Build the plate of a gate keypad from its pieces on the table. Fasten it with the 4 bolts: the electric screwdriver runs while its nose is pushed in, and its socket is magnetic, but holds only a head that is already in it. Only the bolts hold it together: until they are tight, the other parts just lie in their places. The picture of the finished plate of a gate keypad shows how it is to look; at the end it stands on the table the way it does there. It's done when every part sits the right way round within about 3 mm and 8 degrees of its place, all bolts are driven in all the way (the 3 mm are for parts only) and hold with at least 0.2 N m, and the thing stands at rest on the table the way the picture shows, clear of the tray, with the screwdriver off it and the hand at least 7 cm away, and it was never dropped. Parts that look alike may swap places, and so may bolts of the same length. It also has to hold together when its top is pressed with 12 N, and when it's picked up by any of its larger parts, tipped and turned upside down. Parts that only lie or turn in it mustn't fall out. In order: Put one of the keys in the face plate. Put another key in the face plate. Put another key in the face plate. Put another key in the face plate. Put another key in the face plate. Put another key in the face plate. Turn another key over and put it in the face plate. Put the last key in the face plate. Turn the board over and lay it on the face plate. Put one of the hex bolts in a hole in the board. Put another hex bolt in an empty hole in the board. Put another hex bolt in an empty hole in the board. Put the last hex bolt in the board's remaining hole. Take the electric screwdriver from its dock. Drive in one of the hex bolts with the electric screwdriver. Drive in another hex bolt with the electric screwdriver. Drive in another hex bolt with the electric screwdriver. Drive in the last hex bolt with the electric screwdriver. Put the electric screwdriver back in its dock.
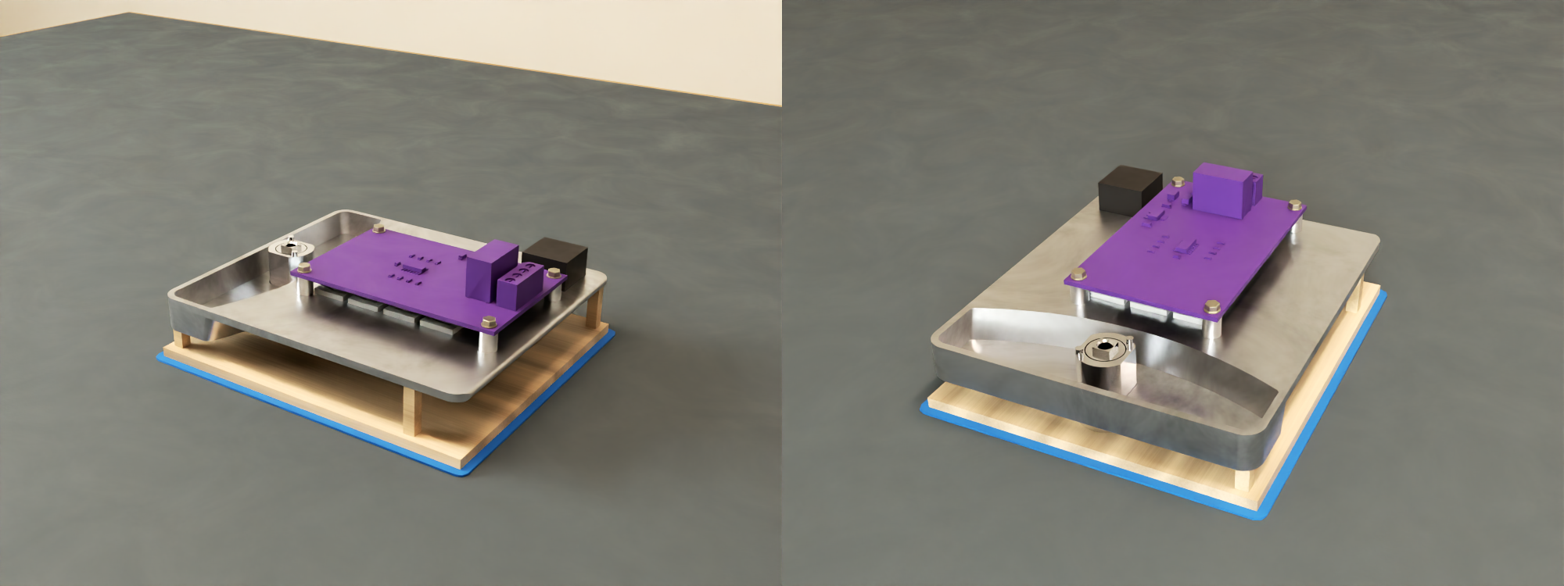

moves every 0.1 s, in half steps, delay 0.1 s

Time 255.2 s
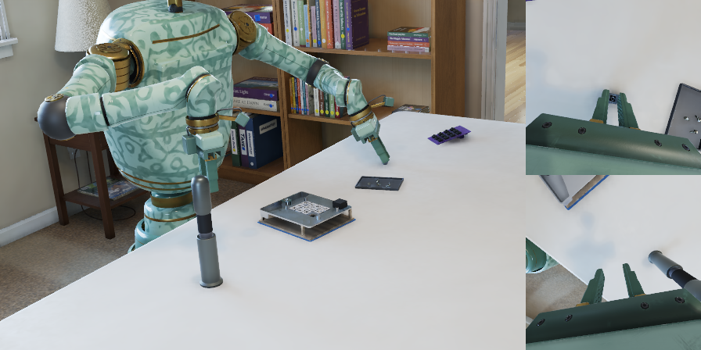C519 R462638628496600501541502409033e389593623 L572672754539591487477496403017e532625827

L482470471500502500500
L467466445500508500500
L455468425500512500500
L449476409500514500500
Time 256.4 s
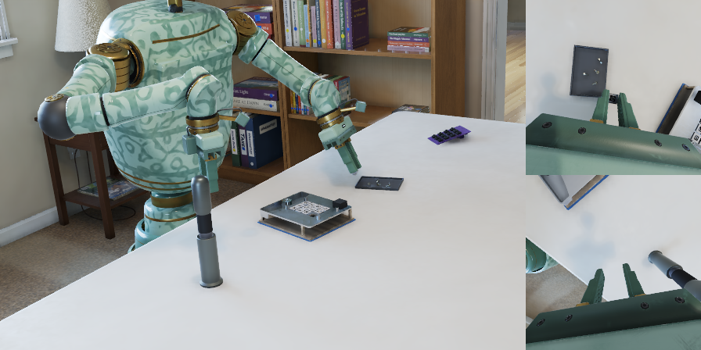C519 R462638628496600501540502409033e389593623 L544660703532592478449497414017e532633781

L445488403498518499500
L447490404498520499500
L450490406498520499500
L450490406497518501500
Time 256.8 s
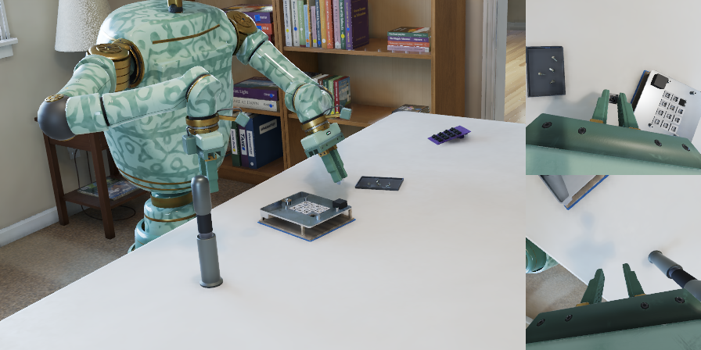C519 R462638628496600501540502409033e389593623 L532658682529592473437497422017e526631762

L450490408497516501500
L449492405496516498500
L449494409496516498500
L456504423496514498500
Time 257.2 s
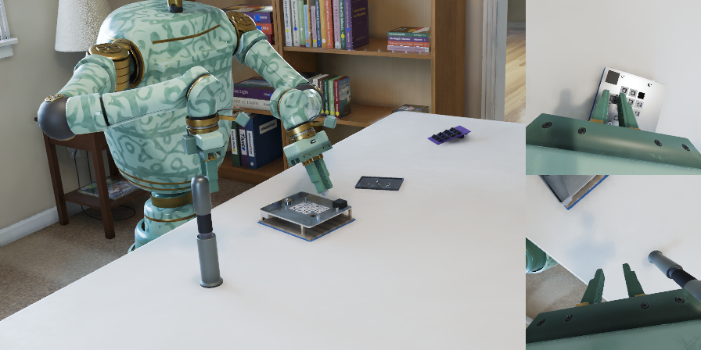C519 R462638628496600501540502409033e389593623 L522657662526592470428497430017e517624746

L464512440498510499500
L479518461498506499500
L491516481
L497512492
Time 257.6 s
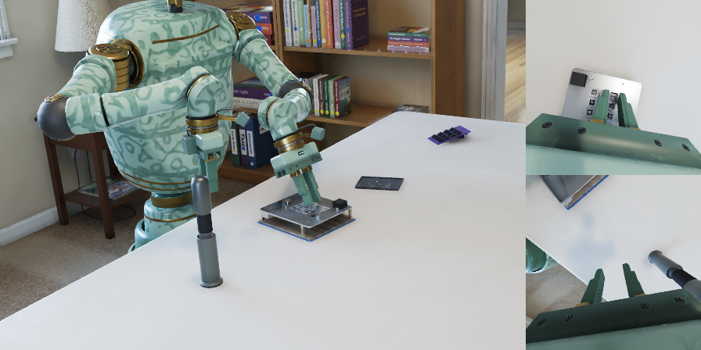C519 R462638628496600501541502409033e389593623 L516660653525591468425497434017e511621739

L499508497
hold
hold
L499498502
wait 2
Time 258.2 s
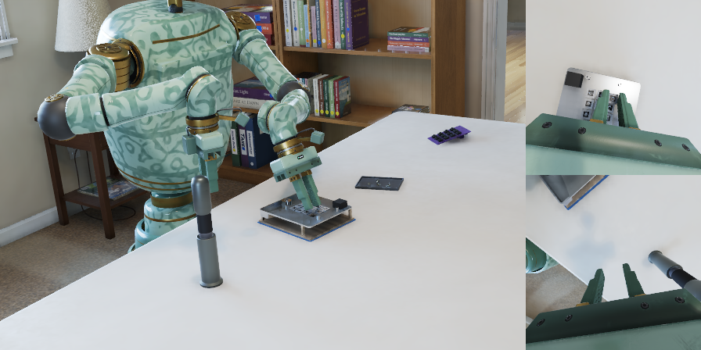C519 R462638628496600501540502409033e389593623 L516661652525591467425497434017e511621739

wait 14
L500500500
L500502500
L500504500
L500506500
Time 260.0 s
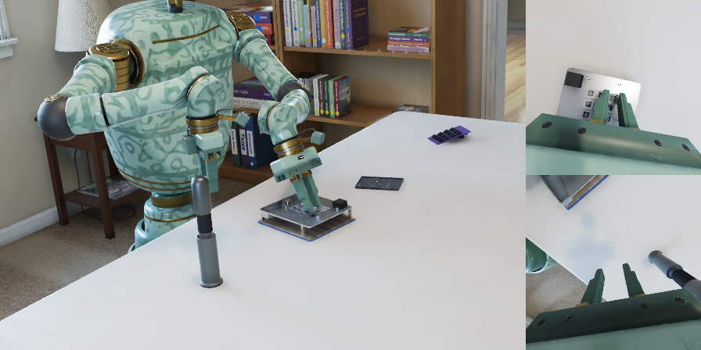C519 R462638628496600501541502409033e389593623 L516662652525591468425497434017e511621739

L497506501
L497506501
L500508500
L500508500
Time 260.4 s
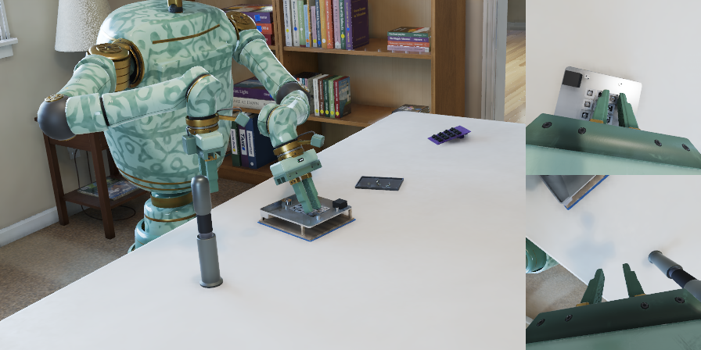C519 R462638628496600501541502409033e389593623 L516664652525591467425497434017e510622739

L499506502
L499508502
L500508500
L499498502
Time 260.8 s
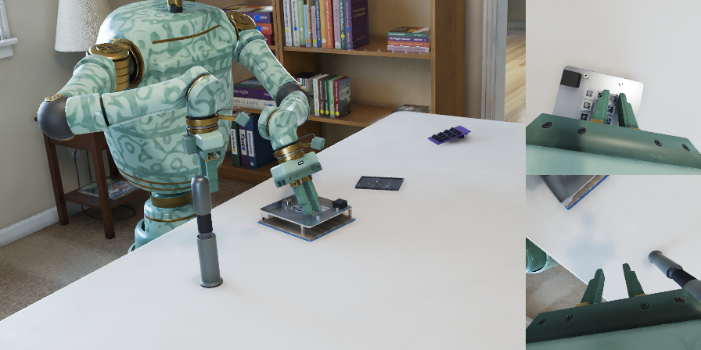C519 R462638628496600501541502409033e389593623 L516665652525591467425497434017e510622739

hold
hold
hold
hold
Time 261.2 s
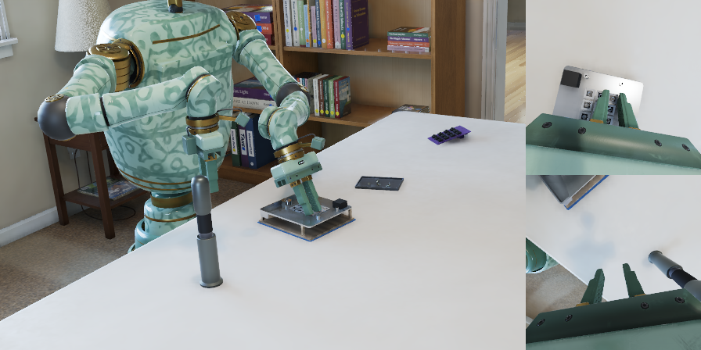C519 R462638628496600501540502409033e389593623 L516665652525591467425497434017e510622739

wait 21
L500500500500500500515
L500500500500500500506
hold
L506502507500500500500
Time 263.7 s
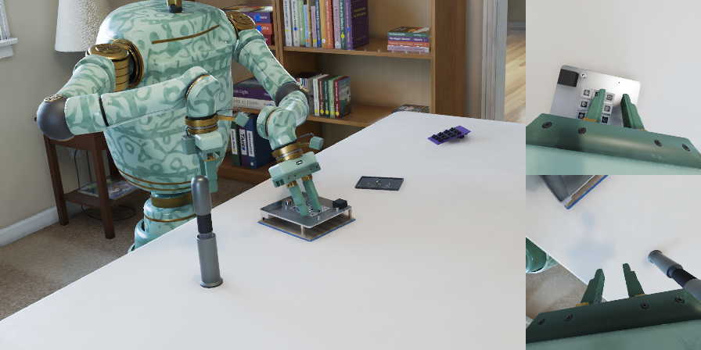C519 R462638627496600501540502409033e389593623 L516665652525591467425497434023e510622739

L501498503
L499496502
L501490503
L507480505501496503500
